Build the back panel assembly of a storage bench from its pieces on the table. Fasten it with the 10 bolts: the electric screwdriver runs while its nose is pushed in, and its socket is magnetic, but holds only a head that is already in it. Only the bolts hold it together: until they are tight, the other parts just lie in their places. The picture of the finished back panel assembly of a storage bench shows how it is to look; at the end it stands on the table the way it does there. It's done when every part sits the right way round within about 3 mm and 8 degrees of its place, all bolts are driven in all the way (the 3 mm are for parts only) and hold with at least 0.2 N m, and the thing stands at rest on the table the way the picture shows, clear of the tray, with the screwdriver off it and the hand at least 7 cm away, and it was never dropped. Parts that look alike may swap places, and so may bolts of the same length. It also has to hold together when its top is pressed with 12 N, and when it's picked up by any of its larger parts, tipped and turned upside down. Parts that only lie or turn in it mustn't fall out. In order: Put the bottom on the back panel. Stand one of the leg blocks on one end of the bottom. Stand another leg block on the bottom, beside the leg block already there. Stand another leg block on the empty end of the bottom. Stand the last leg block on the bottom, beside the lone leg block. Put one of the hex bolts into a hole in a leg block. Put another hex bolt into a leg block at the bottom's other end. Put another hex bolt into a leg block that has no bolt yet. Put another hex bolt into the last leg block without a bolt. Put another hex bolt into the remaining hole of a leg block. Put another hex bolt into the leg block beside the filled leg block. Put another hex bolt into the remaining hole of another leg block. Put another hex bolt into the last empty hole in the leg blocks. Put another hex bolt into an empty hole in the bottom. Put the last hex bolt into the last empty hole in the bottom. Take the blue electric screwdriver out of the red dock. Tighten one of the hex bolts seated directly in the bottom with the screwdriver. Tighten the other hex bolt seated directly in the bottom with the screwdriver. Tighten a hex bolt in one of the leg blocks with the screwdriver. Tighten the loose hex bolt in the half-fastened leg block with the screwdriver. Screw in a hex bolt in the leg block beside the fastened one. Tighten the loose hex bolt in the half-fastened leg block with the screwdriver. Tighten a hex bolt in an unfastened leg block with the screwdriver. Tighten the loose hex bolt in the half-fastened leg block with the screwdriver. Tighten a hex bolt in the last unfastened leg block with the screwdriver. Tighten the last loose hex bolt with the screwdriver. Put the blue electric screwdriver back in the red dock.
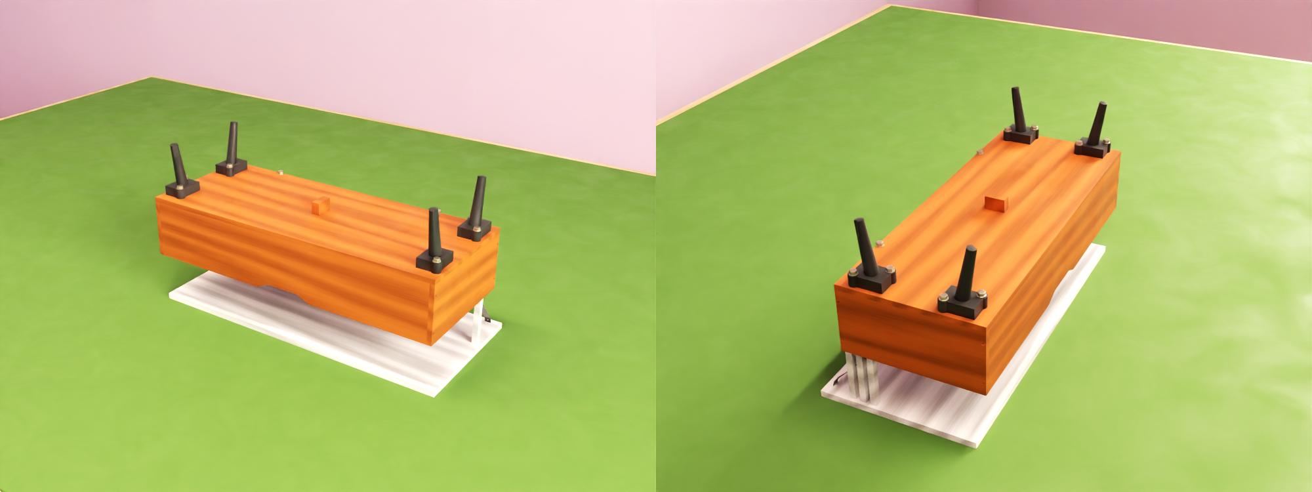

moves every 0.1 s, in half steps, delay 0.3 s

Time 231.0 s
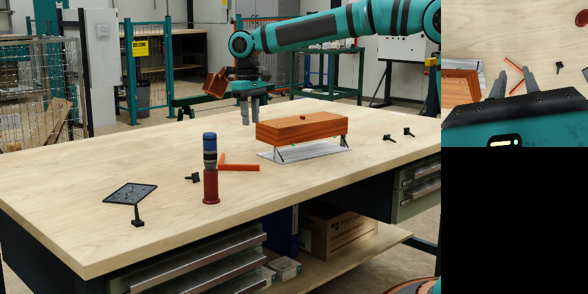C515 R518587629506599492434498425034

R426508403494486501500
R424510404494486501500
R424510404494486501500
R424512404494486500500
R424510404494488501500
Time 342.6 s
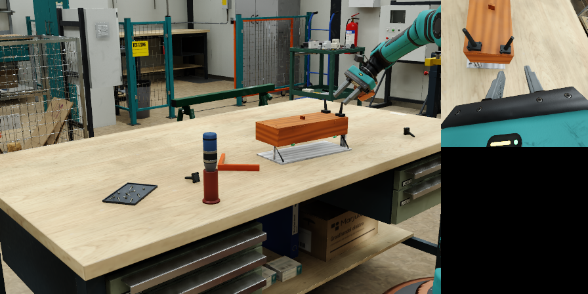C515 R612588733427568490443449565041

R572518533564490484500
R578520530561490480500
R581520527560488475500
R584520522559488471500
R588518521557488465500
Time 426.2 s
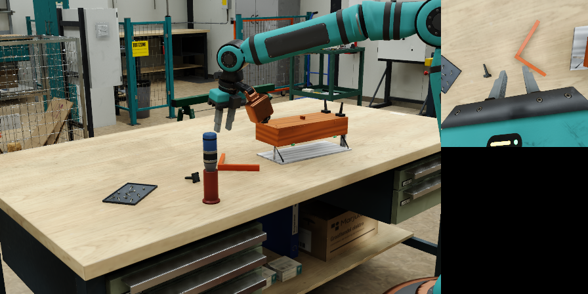C515 R496594633489599510576502565034

R443554436464492480500
R460548455477496489500
R475542473
R489530488
R497520497
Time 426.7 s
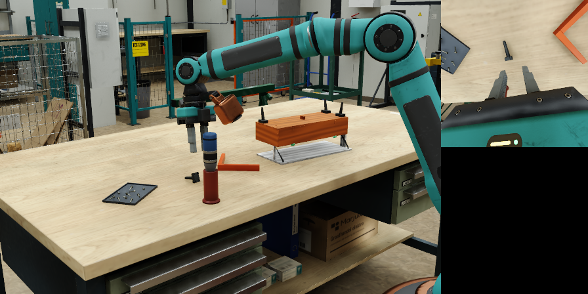C515 R481606616508597478572509569034

hold
R502502500
hold
hold
hold
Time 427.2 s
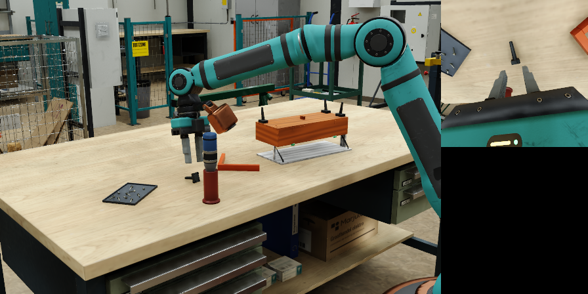C515 R479611615508597476572511568034

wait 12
R502500500
R502508500
R502520500502498500500
R502534501
R500538502
R502534501
R502524500
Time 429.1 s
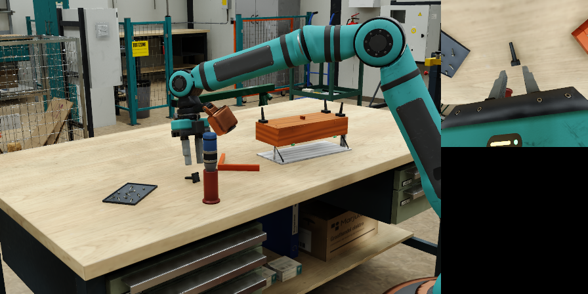C515 R479614615508597477572510569034

R502514500
R502506500
R502504500
hold
R502502500
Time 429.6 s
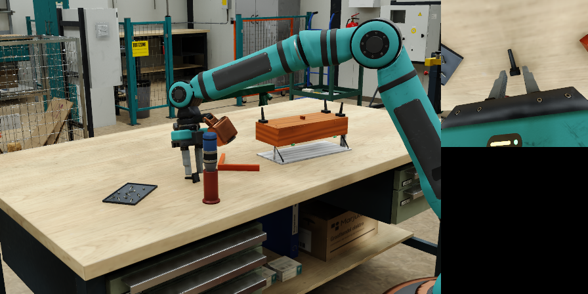C515 R479621615509597477572510569034

hold
hold
R502498500500500500467
hold
hold
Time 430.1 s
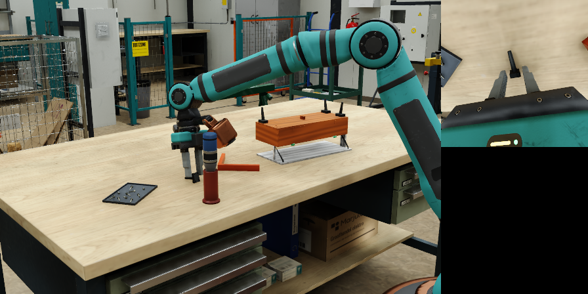C515 R479622615509597477572510569034

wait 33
R504492499
R504484499
R504474499500502500500
R502468500
R501472498500508500500
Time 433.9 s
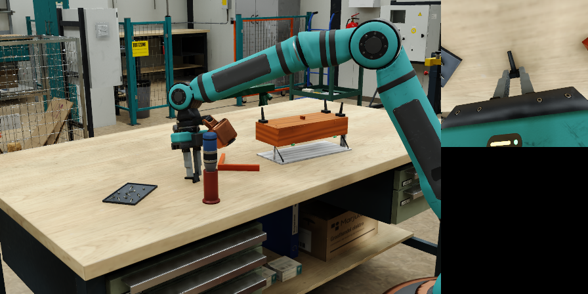C515 R479621615509597477572510569021

R500482498500518500500
R500494498500530502500
R500504498500542502500
R500506498500548502500
R500508498500550500500
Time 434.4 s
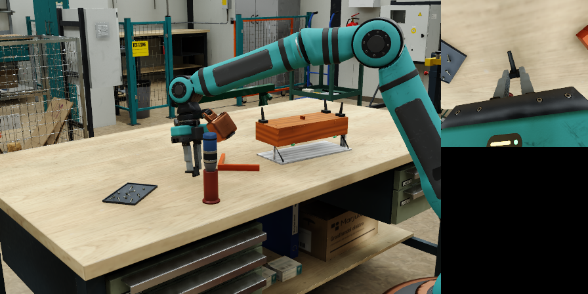C515 R479616615508597477577509563021

R500506500500544500500
R500506500498536500500
R500506500499524502500
R502508500499514502500
R501510498
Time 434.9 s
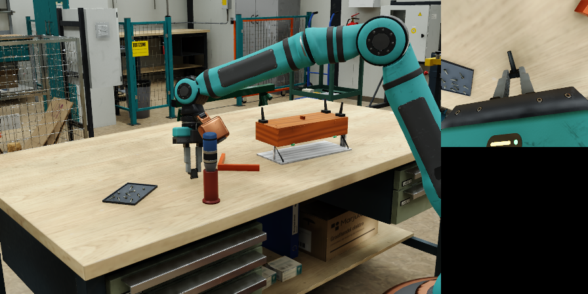C515 R478619615499597476594509532021

R502510500
R502508500
R502502500
hold
hold
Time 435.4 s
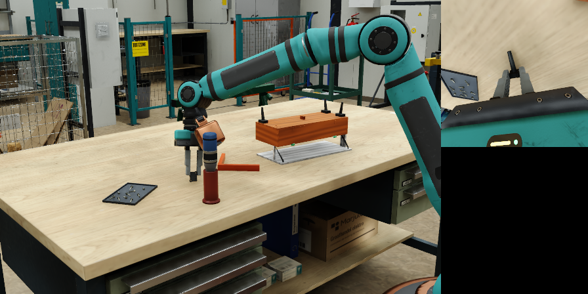C515 R478621615496597475597510524021

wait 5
R502498500500500500514
R502498500500500500513
hold
hold
hold
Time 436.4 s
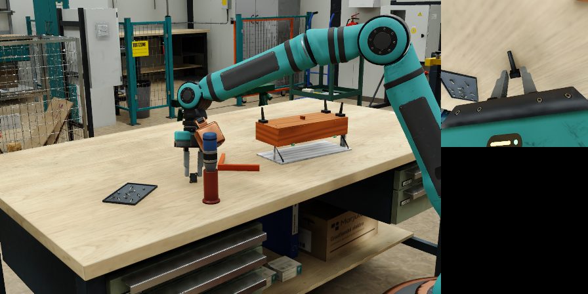C515 R478622615496597475597510524034

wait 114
R502490500
R502482500
R502472500
R502462500
R501466498498500499500
R503476497491500496500
R505490495479500491500
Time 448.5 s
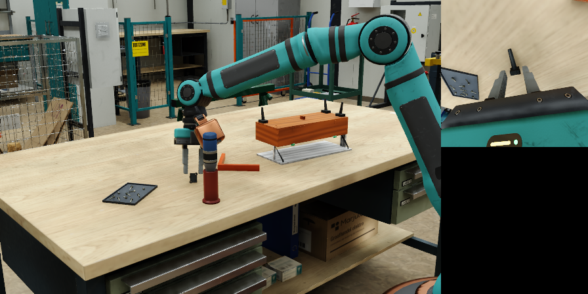C515 R478617615496597475597510524034

R503494497468500488500
R503494495458498488500
R501488498450498488500
R500484500450496490500
R499482504455496493500
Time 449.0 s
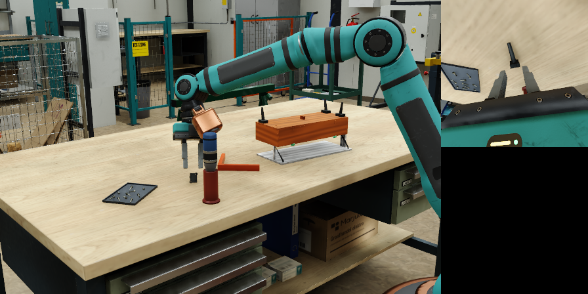C515 R478615614502591459597508523034

R501484504464496495500
R501486504472498497500
R503492503481498499500
R502502501
hold
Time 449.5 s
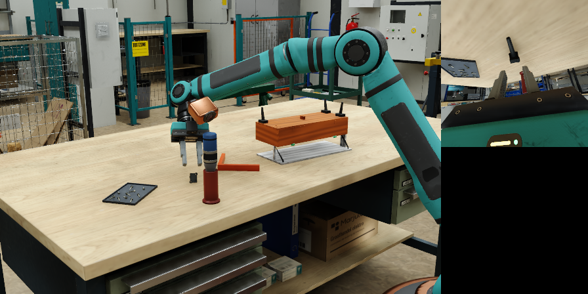C515 R478612615509573432597510523034

R501502498
hold
hold
hold
hold
hold
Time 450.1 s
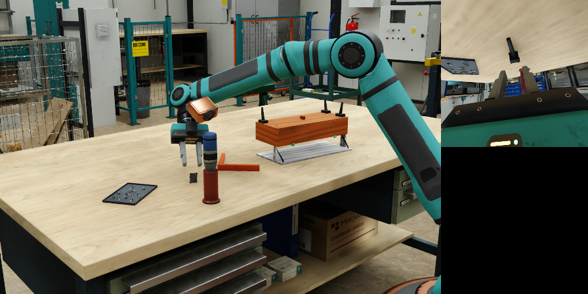C515 R478613615509570429597511523034

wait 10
R502500501
R504508501
R504522499500498500500
R504536499
R502540500
R502532500
R502522500502500500500
R502512500
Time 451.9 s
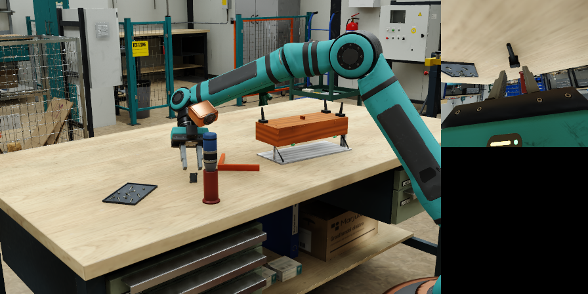C515 R478618615510570429597510524034

R502506500
R502504500
hold
R504502499
hold
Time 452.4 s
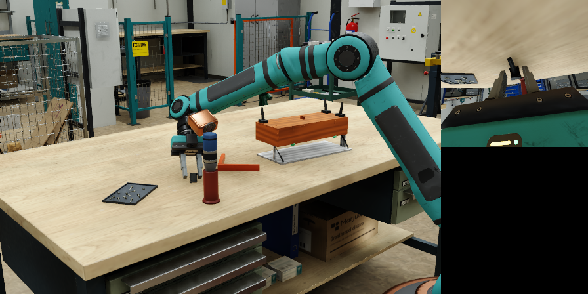C515 R478622615510570430597510524034

hold
hold
R502496500500500500466
hold
hold
R502498500
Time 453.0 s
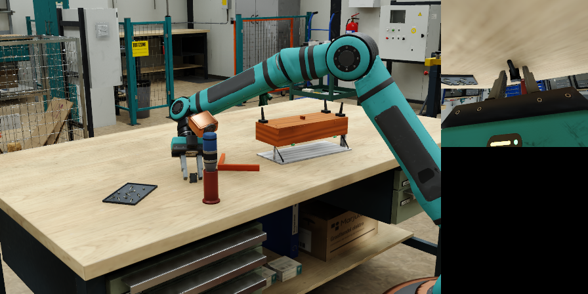C515 R478623615510570430597510524034

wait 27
R502494500
R502486500
R507470504
R518450512503500503500
R530440521511500510500
R543438530525500518500
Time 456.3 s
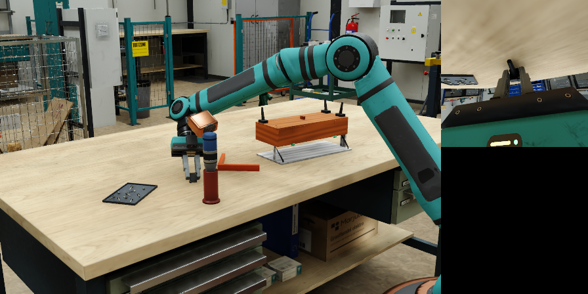C515 R478622615510570430597510524021

R551442537537502526500
R556448542549502531500
R559452545553502532500
R561454546556500533500
R564454548557500531500
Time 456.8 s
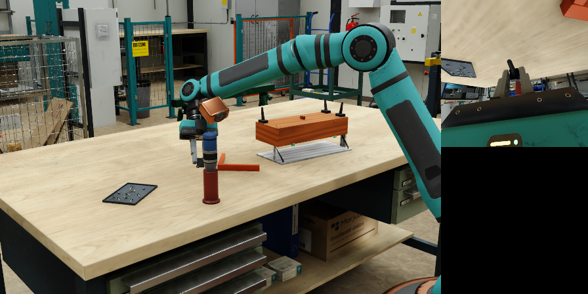C515 R486610621501581442595517525021

R566456549557498531500
R568458549559498528500
R569460551558500526500
R567462551560500524500
R567464553560500524500
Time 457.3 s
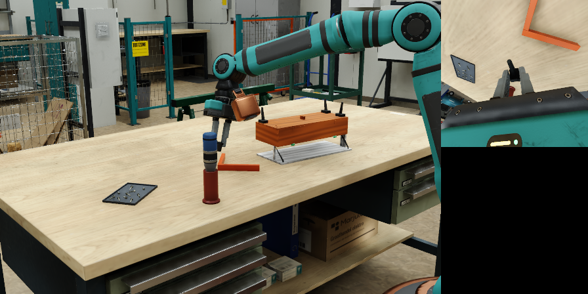C515 R499601631478596481590527535021

R570466555561500522500
R571466554561502522500
R571466552563502519500
R569468553562504517500
R566472547557504514500
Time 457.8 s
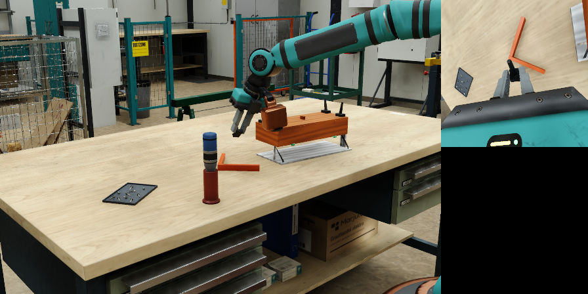C515 R515594643461589524585524548021

R556478542550504512500
R551484537544504510500
R546486534539504509500
R543490532537504509500
R543490530537504507500
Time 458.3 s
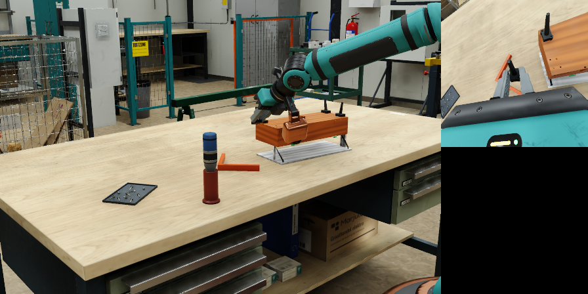C515 R529588654452564560583512554021

R543496530533504508500
R548502535526504506500
R546512534519504503500
R535518522511502501500
R519520510
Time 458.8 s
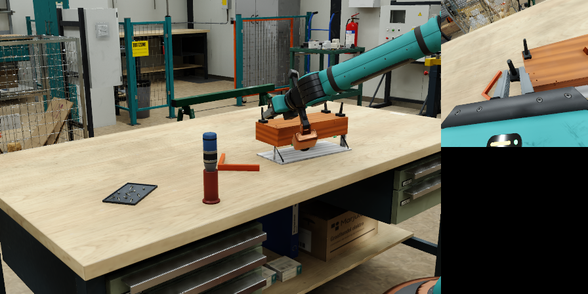C515 R539587662451543576585502553021

R509518502
R504512499
hold
hold
hold
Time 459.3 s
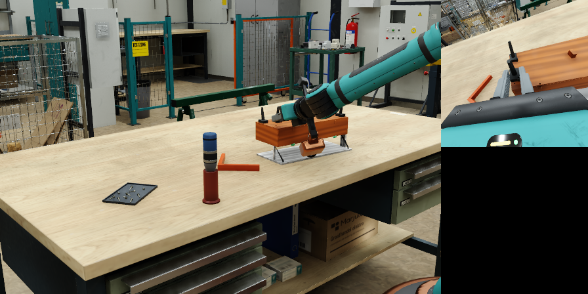C515 R545591666452537579585500552021

R500498500
hold
hold
hold
hold
hold
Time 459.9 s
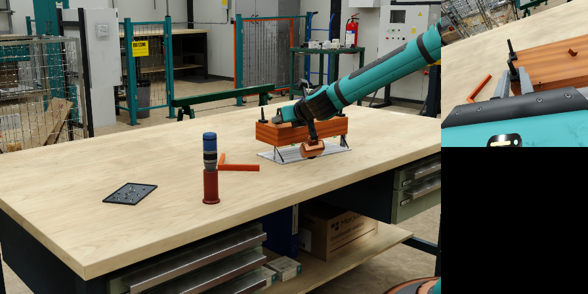C515 R544592666452537579585499552021

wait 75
R502502500502498500500
R500506500502494500500
R500508500502494500500
R500506500502496500500
R502504500
R502502500
R502502500
hold
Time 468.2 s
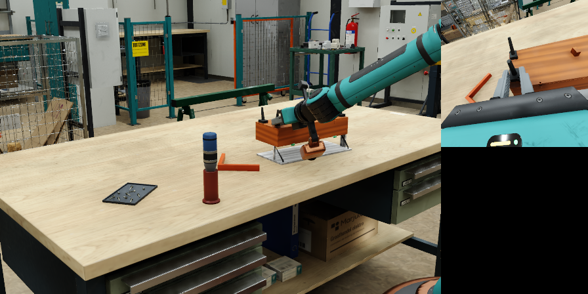C515 R544593666449537578584498555021

R500500500
R500500500
hold
R502500500
hold
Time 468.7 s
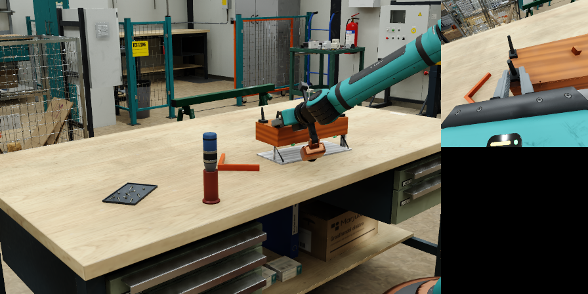C515 R544594666449537578584498555021

hold
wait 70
R502498500500500500514
R502498500500500500512
hold
hold
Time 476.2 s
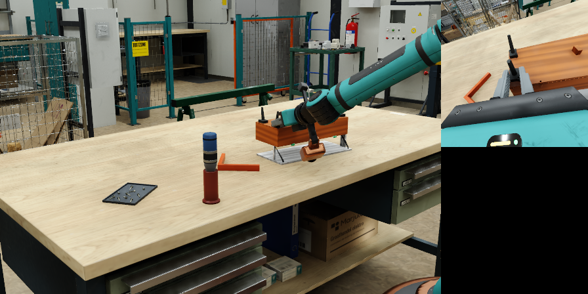C515 R544594666449536578584498555021

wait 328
R501496498
R506490492
R509480485
R515470478
R515460471
R513446462
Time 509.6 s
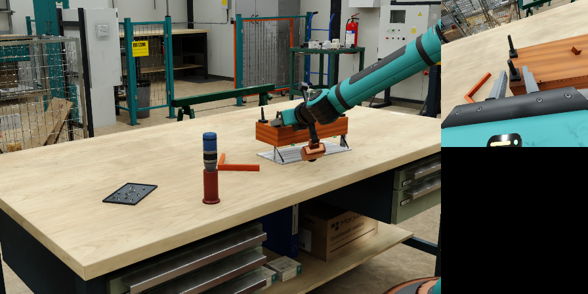C515 R545593666449537578584498555033

R503436448493502506500
R489430431481504515500
R475434418467506525500
R461442413458508531500
R449454412451510535500
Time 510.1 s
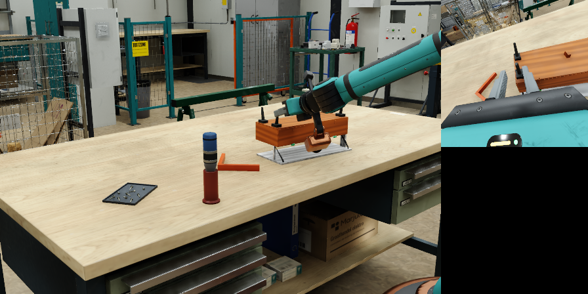C515 R545580654449539576584507553033

R437468415449512536500
R427478417447512534500
R420488421446514532500
R414494423446516530480
R409502426445518528500
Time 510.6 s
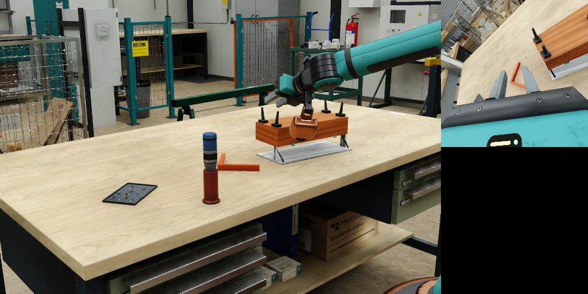C515 R534572636444550566582543538033

R406508431445520528500
R403512436445520526500
R402518438444522524500
R398524441443522521500
R397528446443524519500
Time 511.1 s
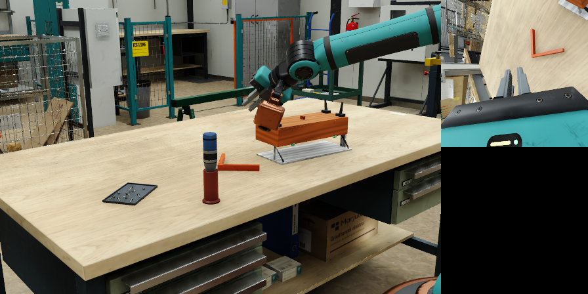C515 R514572620440562550572569501013

R397532450443526519500
R397536454444528516500
R398540458444528514500
R397542460443530510500
R398544464442530508500
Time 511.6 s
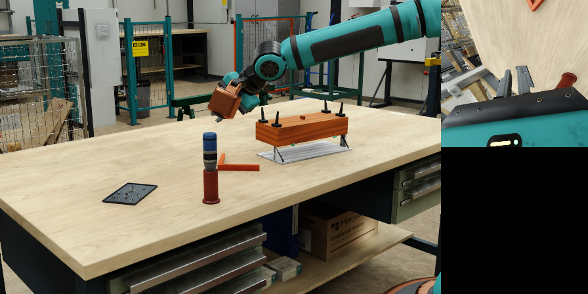C515 R490578608438572532557569456013

R399548468444530506500
R399552470445532504500
R400556472445532502500
R400560474444532500500
R403562477446532499500
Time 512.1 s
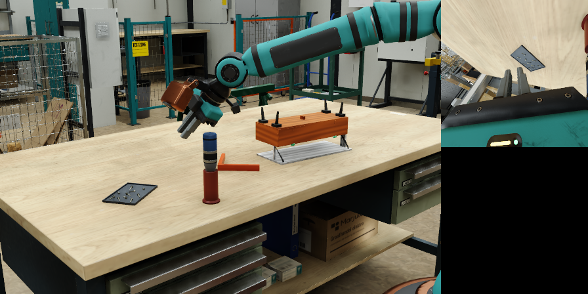C515 R464590599440579511537540416013

R406568480452530498500
R413570483460526496500
R429568487474516496500
R446560491487508499500
R467550494
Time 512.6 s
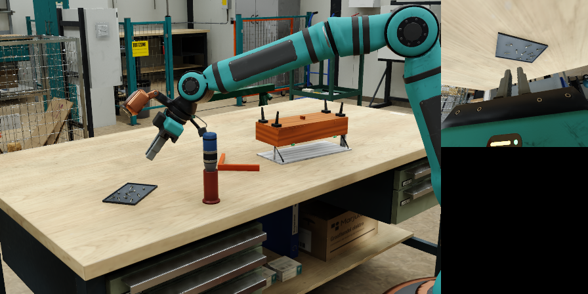C515 R444604595442582495517506402013

R484540496
R495526497
R500514500
R502504500
hold
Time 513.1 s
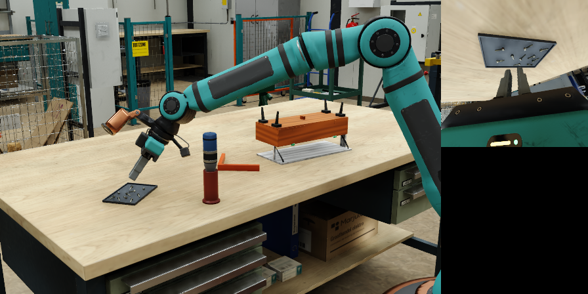C515 R436616593443582493513500401013

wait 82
R504498499
R504504499
R503512497500498498500
R501520498
R501524498501498498500
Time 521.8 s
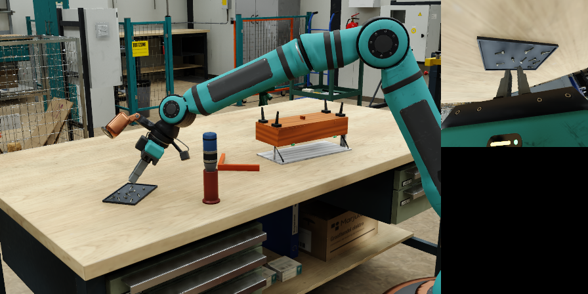C515 R436617593443582493513501401013

R501520498
R502514500
R502508500
hold
R502502500
